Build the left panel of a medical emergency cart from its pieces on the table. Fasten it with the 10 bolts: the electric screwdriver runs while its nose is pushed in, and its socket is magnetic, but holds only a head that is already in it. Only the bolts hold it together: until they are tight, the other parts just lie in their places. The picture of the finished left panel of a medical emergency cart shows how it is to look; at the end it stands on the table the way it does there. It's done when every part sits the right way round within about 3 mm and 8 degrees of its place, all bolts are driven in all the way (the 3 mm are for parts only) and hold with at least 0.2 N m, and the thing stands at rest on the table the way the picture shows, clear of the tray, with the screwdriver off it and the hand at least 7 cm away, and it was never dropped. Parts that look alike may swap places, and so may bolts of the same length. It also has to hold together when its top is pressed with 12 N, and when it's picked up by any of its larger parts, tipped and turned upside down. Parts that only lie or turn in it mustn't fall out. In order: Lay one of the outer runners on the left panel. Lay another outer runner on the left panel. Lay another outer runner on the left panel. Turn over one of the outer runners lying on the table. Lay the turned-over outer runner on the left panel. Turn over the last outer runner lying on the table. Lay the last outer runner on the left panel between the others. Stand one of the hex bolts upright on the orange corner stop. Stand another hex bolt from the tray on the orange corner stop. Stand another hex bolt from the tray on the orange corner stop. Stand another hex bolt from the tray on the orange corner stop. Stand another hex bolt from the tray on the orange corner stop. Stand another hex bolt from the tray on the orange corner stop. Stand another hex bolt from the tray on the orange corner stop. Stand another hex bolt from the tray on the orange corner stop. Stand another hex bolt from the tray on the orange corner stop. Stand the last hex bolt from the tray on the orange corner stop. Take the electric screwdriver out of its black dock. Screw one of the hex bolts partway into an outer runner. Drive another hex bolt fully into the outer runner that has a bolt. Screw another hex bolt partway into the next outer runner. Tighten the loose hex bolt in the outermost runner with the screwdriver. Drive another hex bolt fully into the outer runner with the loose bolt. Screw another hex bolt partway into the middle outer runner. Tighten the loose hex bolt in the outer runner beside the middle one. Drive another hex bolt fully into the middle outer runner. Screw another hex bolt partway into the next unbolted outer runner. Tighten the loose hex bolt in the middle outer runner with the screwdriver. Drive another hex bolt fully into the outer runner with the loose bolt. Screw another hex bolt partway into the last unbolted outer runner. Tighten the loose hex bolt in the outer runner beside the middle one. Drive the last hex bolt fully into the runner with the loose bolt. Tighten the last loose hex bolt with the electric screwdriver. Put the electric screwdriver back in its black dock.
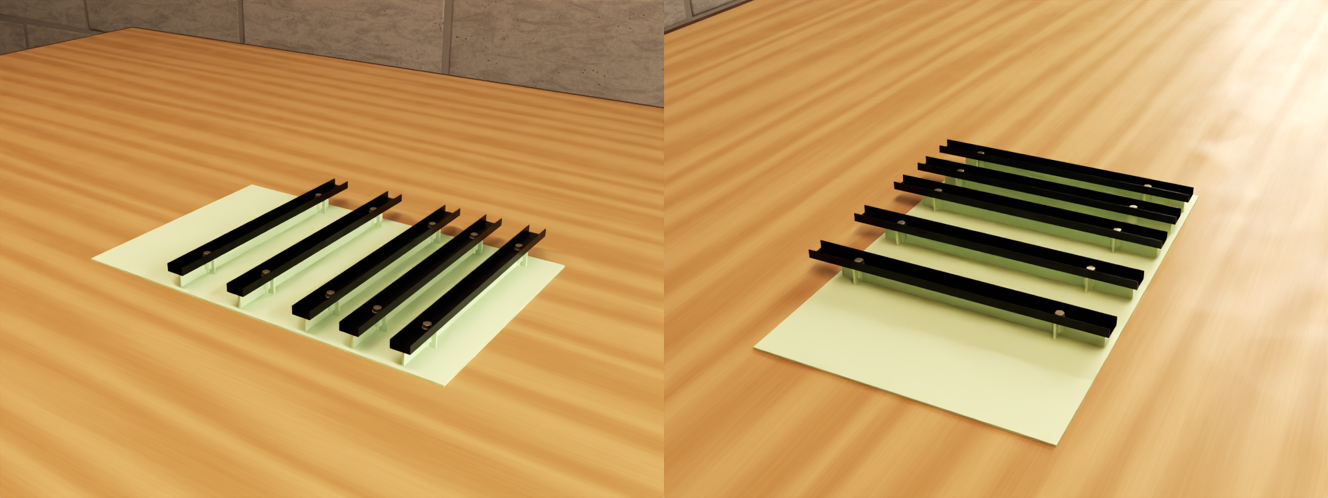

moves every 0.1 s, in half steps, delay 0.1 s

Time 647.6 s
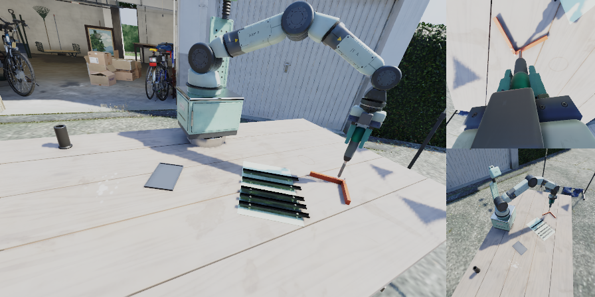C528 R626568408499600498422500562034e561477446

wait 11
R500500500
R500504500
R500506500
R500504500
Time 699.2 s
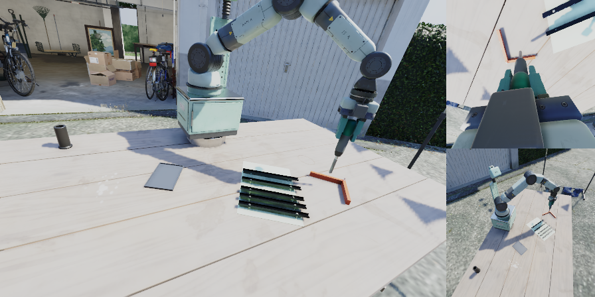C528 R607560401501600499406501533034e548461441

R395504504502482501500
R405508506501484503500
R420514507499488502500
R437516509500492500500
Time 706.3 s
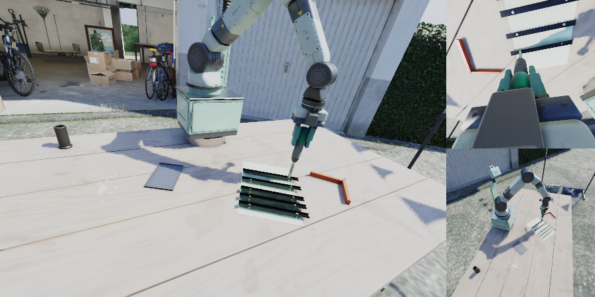C528 R575571403500600500401500516034e535450438

R500510500
R500508500
R500508500
hold
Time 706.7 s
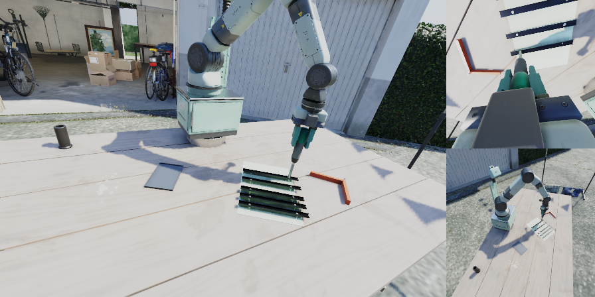C528 R575572403500600500401500516034e535451437

hold
hold
hold
hold
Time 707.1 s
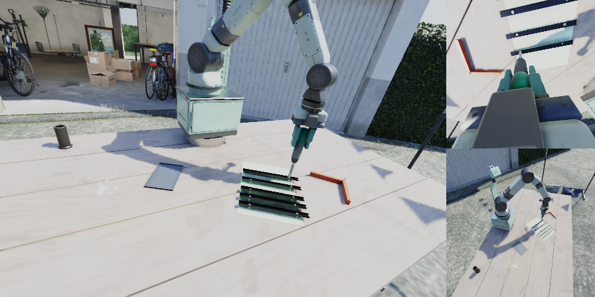C528 R575572403500600500401500516034e535451437

hold
hold
R502506501
hold
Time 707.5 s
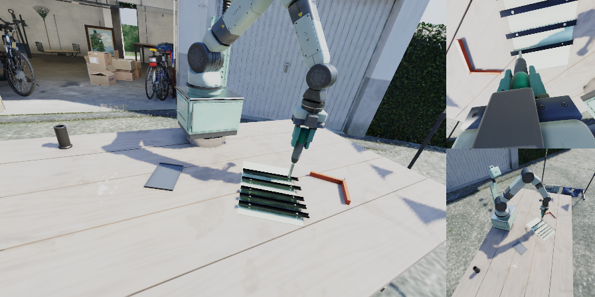C528 R575572403500600500401500516034e535451437

R499504502
R499502502
R500500500
R500498500
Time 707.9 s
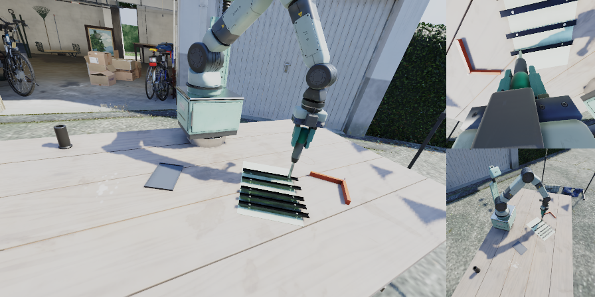C528 R575572403500600499401500516034e535451438

R500498500
hold
hold
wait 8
R507500499500500504500
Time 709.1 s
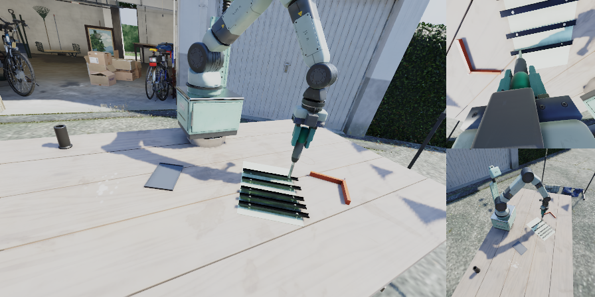C528 R575572403500600499401500516034e535451438

R514500498502500510500
R520500496502500514500
R524500496503500517500
R530500495503500521500
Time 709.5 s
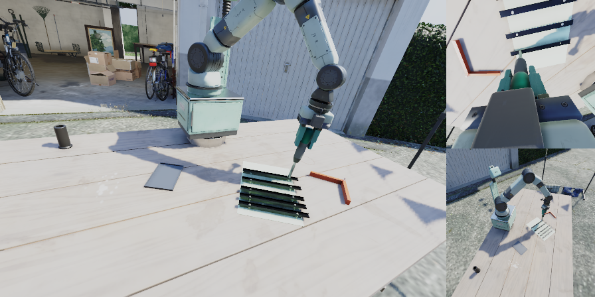C528 R579572402488599502402488516034e541456439

R533502492502500523500
R532504494504500524500
R530508495504500524500
R526508497502500523500
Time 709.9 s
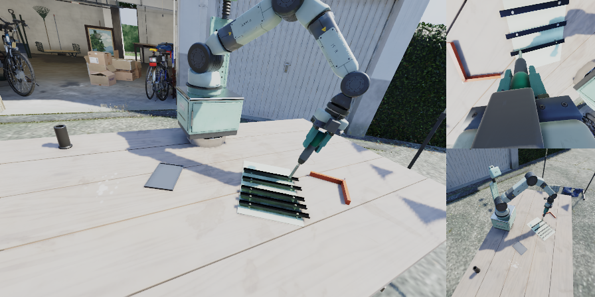C528 R585573401470595504406469515034e552468438

R523508498503500521500
R520508496503500517500
R513506496502500514500
R508502497
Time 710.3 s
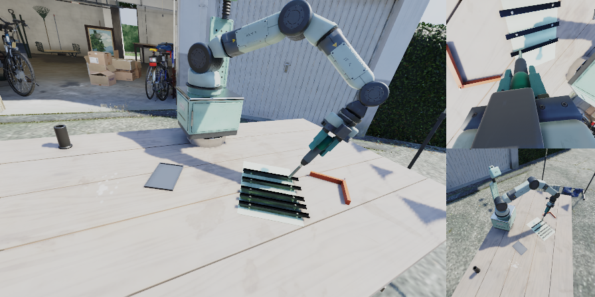C528 R590575400457590506411456515034e558480437

R503498499
R503494499
R504494500499498502500
hold
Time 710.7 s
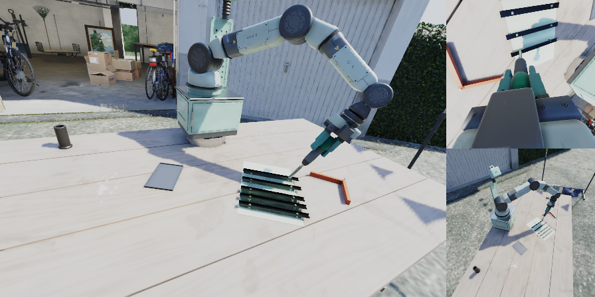C528 R590574400456590506412456514034e558481437

R500498500
hold
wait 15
R500490500501500498500
R496476500499500493500
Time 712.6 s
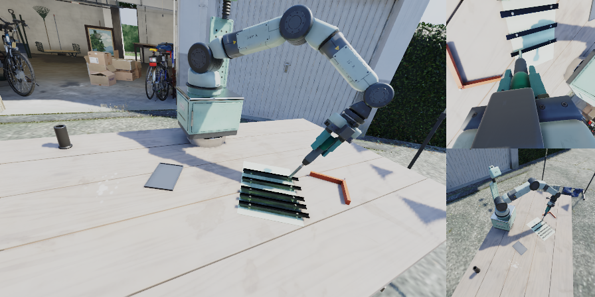C528 R590574400456589506412455514034e559481437

R482466491498502481500
R463464479496500469500
R448470470493500461500
R443480467494500459500
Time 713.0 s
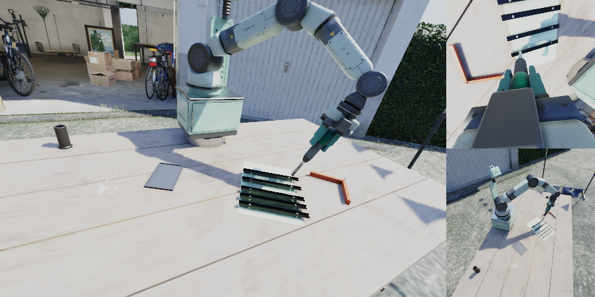C528 R586568398469595504406468515034e551468438

R447488467496500464500
R457496470496500473500
R470504476497500483500
R481512484500500491500
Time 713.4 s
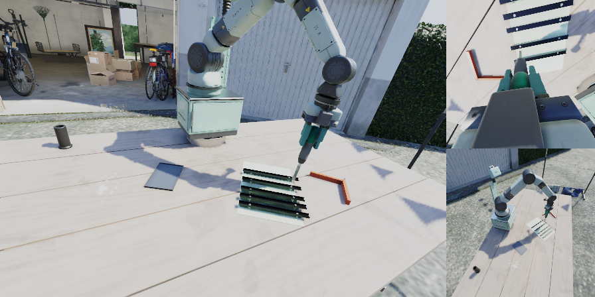C528 R574566390497600499401497516034e533452433

R491514491
R499512497
R500506500
R502502501
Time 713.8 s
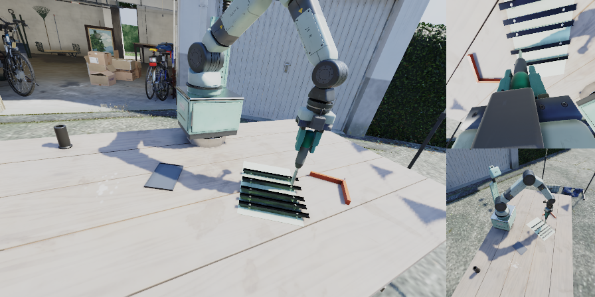C528 R573569389499600499401499516034e533453431

R502500501
R500500500
hold
hold
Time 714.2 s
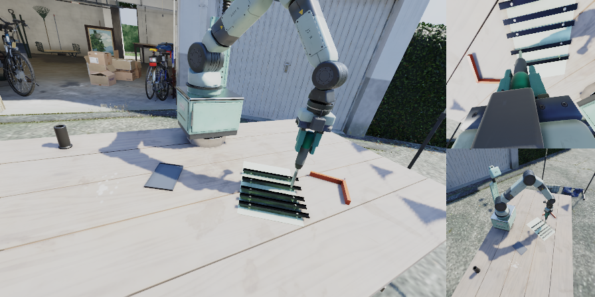C528 R573570389499600499401499516034e533454431

R500498500499500497500
hold
R500498500500500500500
hold
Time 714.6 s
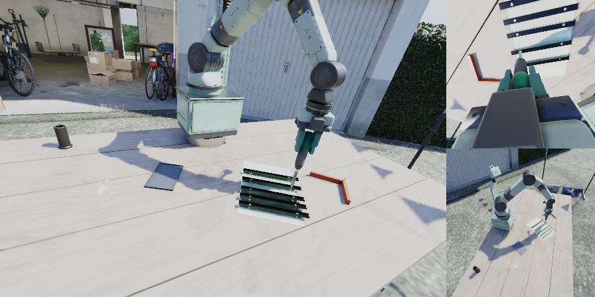C528 R573570389500600499401500516034e533453431

hold
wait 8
R500500500
R501504498502500501500
hold
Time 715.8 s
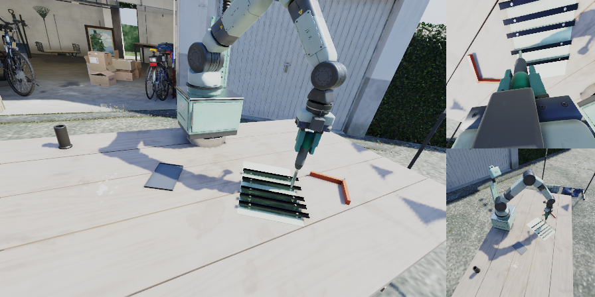C528 R573570389500600499401500516034e533454431

hold
hold
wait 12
R501498503497500501500
R500498504
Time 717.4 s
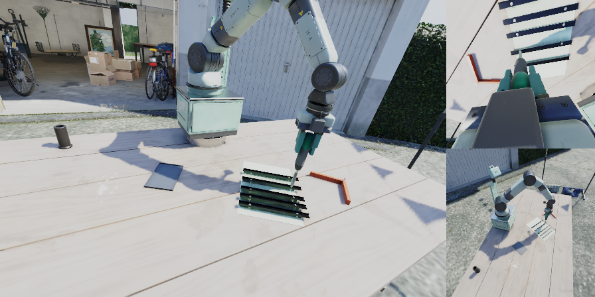C528 R573570389499600500401499516034e534454431

hold
hold
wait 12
R501498498
R502498496502500501500
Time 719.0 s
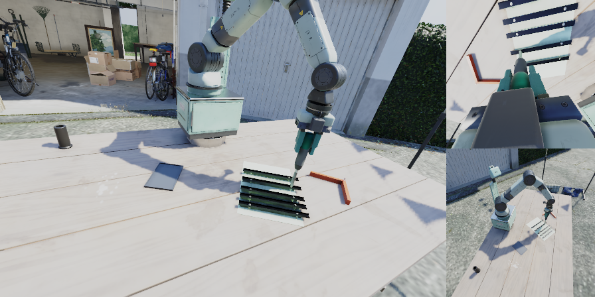C528 R573570389499600499401499516034e534454432

hold
hold
hold
hold
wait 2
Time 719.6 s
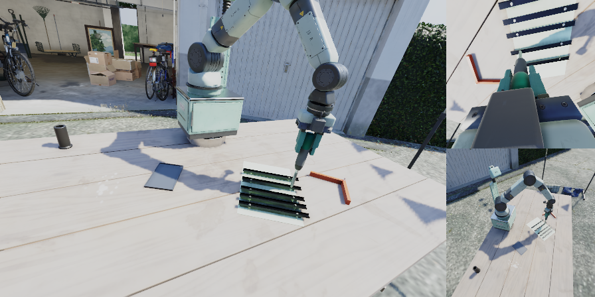C528 R573570389499600500401499516034e534454431

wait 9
R500502500
R500504500
R500504500
hold
hold
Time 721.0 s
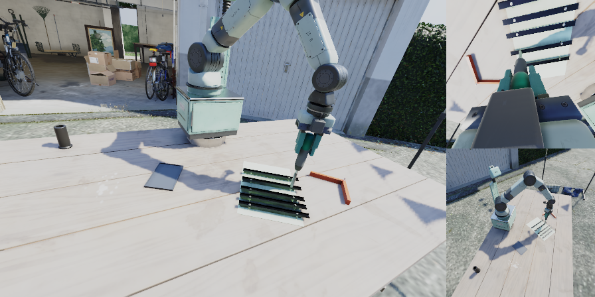C528 R573571389499600500401499516034e534455431

hold
hold
hold
hold
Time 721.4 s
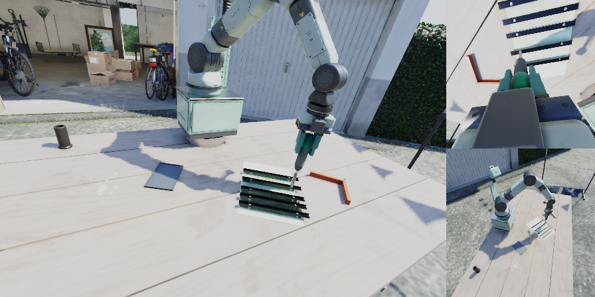C528 R573571389499600500401499516034e534455431

hold
hold
R500502500
R500508500
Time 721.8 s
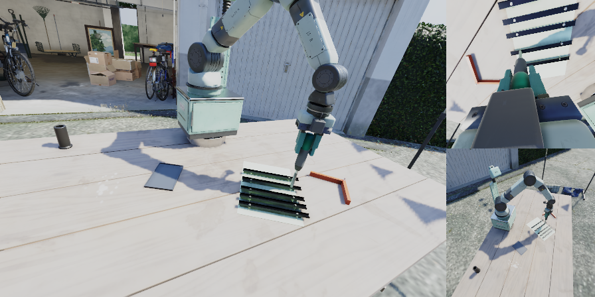C528 R573571389499600500401499516034e534455431

R500512500
R500510500
R500510500
R499510502
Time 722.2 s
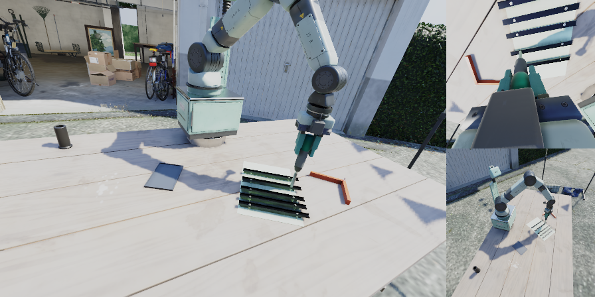C528 R573572389499600500401499516034e535455430

hold
hold
hold
hold
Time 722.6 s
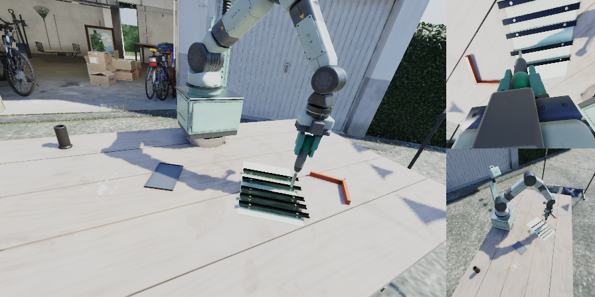C528 R573572389499600500401499516034e535455431

hold
R498506499
hold
R500508500
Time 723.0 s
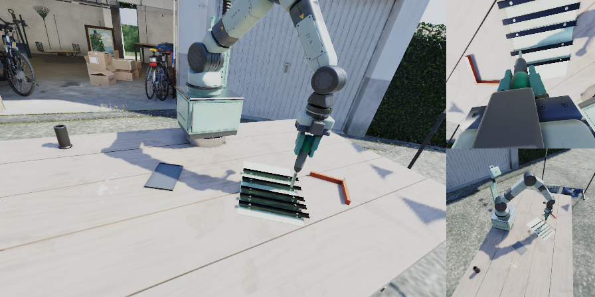C528 R573573389499600500401499516034e535455430

hold
hold
hold
hold
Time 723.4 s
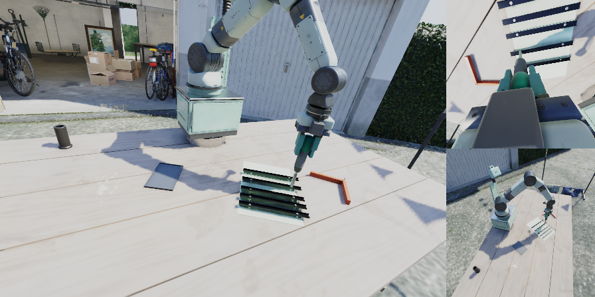C528 R573573389499600500401499516034e535456430

hold
R502506501
R502508501
hold
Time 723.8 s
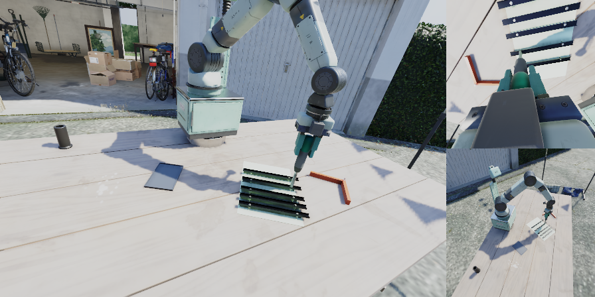C528 R573573389498600500401499516034e535456430

hold
hold
hold
hold
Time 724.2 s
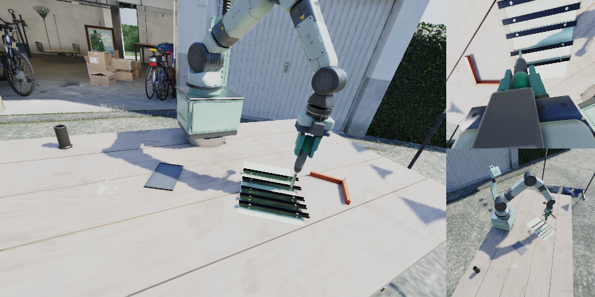C528 R573573389498600500401498516034e535456430

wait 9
R504504500499500502500
R512498499501500507500
R517496497502500510500
R521500497502500514500
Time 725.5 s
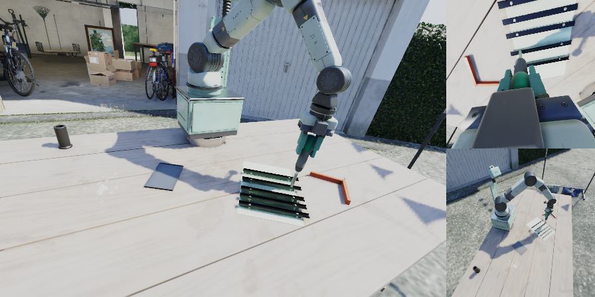C528 R575572389493600501401493515034e538458431

R526502497504500520500
R531504496504500522500
R534506495504500522500
R536510496504500524500
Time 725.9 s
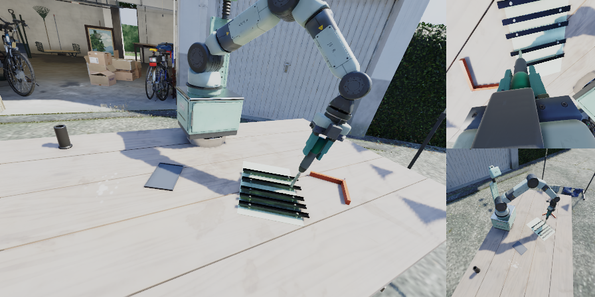C528 R580573388477597503404477515034e545465431

R532510494503500521500
R530510495502500519500
R525510495501500516500
R518510496501500512500
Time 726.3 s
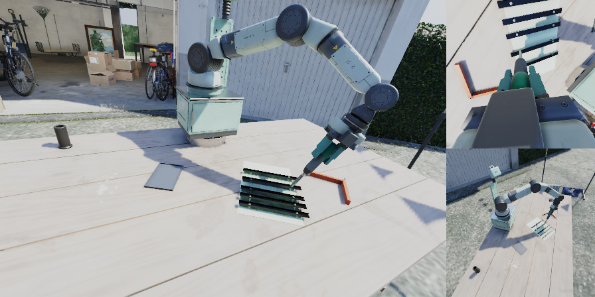C528 R587575387457590507411457514034e556486430

R513506497501500507500
R505500498
R503496499
R503494499
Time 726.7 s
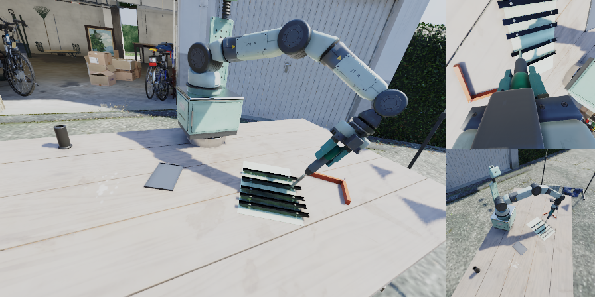C528 R589576387454589507412454514034e558491429

R501494498
hold
R500496500
hold
hold
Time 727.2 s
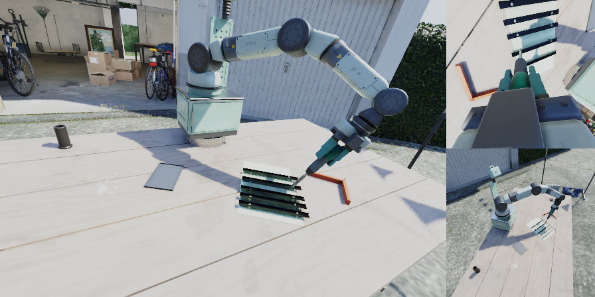C528 R589575386455589507412454514034e558490429

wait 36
R503486499500498500500
R507468499501494498500
R518450504507482490500
R532440512513468479500
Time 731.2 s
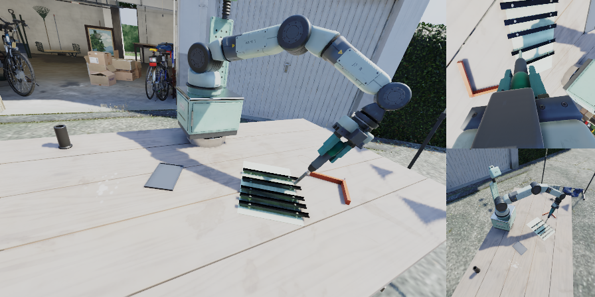C528 R591569387457590506410457507034e557486430

R547442517513458475500
R556458521513458475500
R563470525509460478500
R570478526506462479500
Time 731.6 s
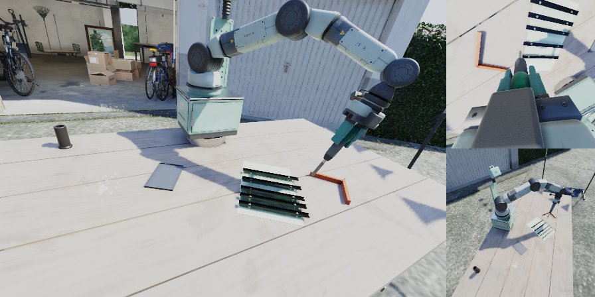C528 R603559391474596503406475475034e554478433

R575488529506462479500
R574496530505464480500
R572500534503464481500
R569502537501464480500
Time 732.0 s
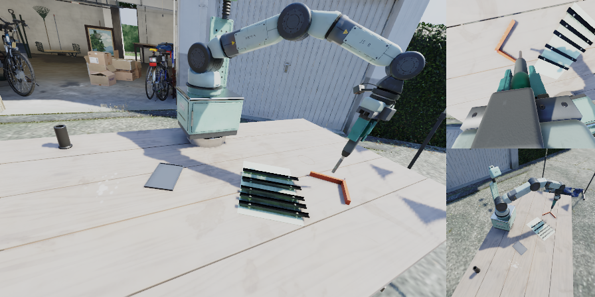C528 R617558397486599502413489451034e556479434

R558502531500468482500
R549504527500472487500
R538508519500480491500
R527510513499490493500
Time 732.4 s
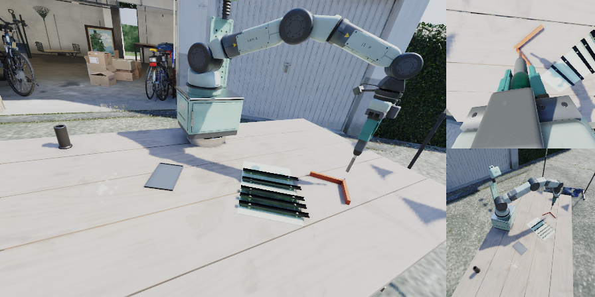C528 R630559404498600500427499432034e559483437

R514510507500496496500
R505510503
R500508500
R498504499
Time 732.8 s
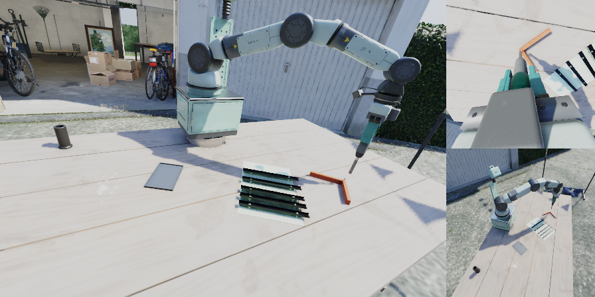C528 R632562405500600500428500430034e560484437

R498502499
R500500500
hold
hold
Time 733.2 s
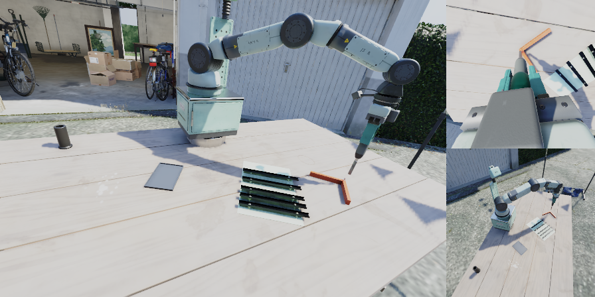C528 R632562405500600500428500430034e560484437

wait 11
R500504500
R496520503
R494532504501500503500
R496522504
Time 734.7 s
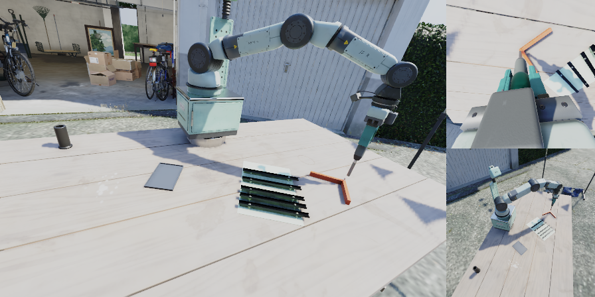C528 R632565405500600500428500430034e560484437

R499506502
hold
hold
hold
hold
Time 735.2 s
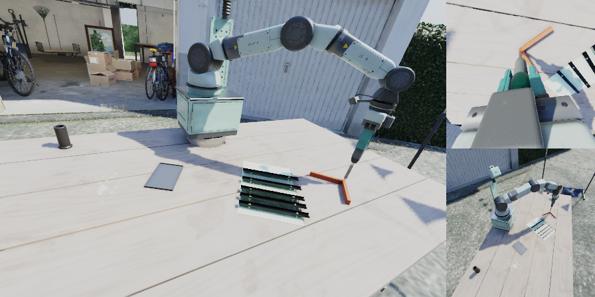C528 R632568405499600500428499430034e561486437

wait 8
R500502500
R500506500
R500506500
hold
hold
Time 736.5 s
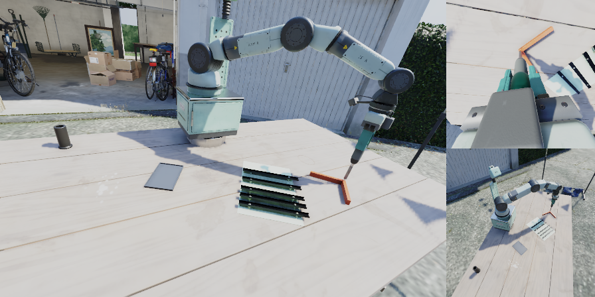C528 R632569405499600500428499430034e561486437

hold
hold
hold
hold
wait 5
